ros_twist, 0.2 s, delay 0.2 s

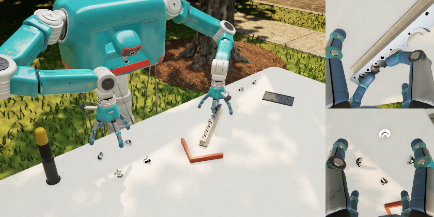R 331 -221 128, 0 0 -100, 0 100 0, 126, tips 0 -73 123, 72 0 123, 0 72 123, -72 0 123. L 342 321 29, 1 0 -100, 49 -87 1, 30, tips 0 22 111, 75 0 121, 0 -21 111, -76 0 122. Base. Camera 1072 -571 734, -67 53 -53, 62 79 0

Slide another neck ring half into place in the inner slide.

right_twist: {linear: {x: 0.000, y: 0.000, z: 0.000}, angular: {x: 0.00, y: 0.00, z: 0.00}}
right_gripper: {position: 0.126}
right_thumb: {thumb_x: 0.000, thumb_y: 0.000, thumb_z: 0.000}
right_index: {index_x: 0.000, index_y: 0.000, index_z: 0.000}
right_middle: {middle_x: 0.000, middle_y: 0.000, middle_z: 0.000}
right_ring: {ring_x: 0.000, ring_y: 0.000, ring_z: 0.000}
left_twist: {linear: {x: 0.001, y: 0.003, z: 0.013}, angular: {x: 0.00, y: 0.00, z: 0.00}}
left_gripper: {position: 0.036}
left_thumb: {thumb_x: 0.000, thumb_y: 0.000, thumb_z: 0.000}
left_index: {index_x: 0.009, index_y: 0.000, index_z: 0.000}
left_middle: {middle_x: 0.000, middle_y: -0.008, middle_z: -0.002}
left_ring: {ring_x: -0.007, ring_y: 0.000, ring_z: -0.003}
cmd_vel: {linear: {x: 0.000, y: 0.000}, angular: {z: 0.00}}
